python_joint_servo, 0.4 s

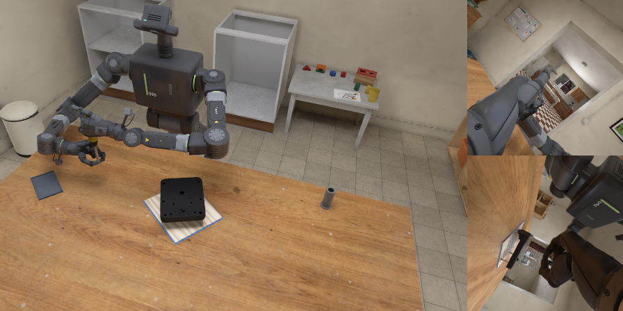R joints 33 42 -29 92 129 -83 -162, 428 -116 153, 39 90 -20, -92 40 1, 0, tips 18 40 106, 19 52 108, 6 45 63, -10 43 56, -22 42 51. L joints 81 24 -86 103 47 11 117, 393 -172 366, -52 -85 10, -85 50 -17, 0, tips 65 -95 79, 21 -34 65, 6 -30 59, -11 -27 54, -29 -43 71. Torso joints 265. Base. Camera 1317 625 1126, -75 -17 -65, -27 96 7
right.servo_j([0.567, 0.727, -0.510, 1.606, 2.244, -1.440, -2.834])
right.gripper.move(0.000)
right.move_thumb(0.018, 0.040, 0.106)
right.move_index(0.019, 0.052, 0.108)
right.move_middle(0.006, 0.045, 0.063)
right.move_ring(-0.010, 0.043, 0.056)
right.move_little(-0.022, 0.042, 0.051)
left.servo_j([1.405, 0.413, -1.507, 1.794, 0.820, 0.195, 2.042])
left.gripper.move(0.000)
left.move_thumb(0.065, -0.095, 0.079)
left.move_index(0.021, -0.034, 0.065)
left.move_middle(0.006, -0.030, 0.059)
left.move_ring(-0.011, -0.027, 0.054)
left.move_little(-0.029, -0.043, 0.071)
torso.move(0.265)
base.move(0.000, 0.000, 0.000)

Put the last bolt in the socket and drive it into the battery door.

right.servo_j([0.571, 0.728, -0.508, 1.612, 2.246, -1.441, -2.825])
right.move_thumb(0.022, 0.057, 0.095)
right.move_index(0.022, 0.037, 0.097)
right.move_middle(0.006, 0.045, 0.062)
left.servo_j([1.412, 0.413, -1.510, 1.795, 0.819, 0.192, 2.044])
left.gripper.move(0.001)
left.move_thumb(0.064, -0.096, 0.079)
left.move_index(0.021, -0.035, 0.062)
left.move_middle(0.005, -0.033, 0.058)
left.move_ring(-0.011, -0.028, 0.051)
left.move_little(-0.029, -0.043, 0.070)
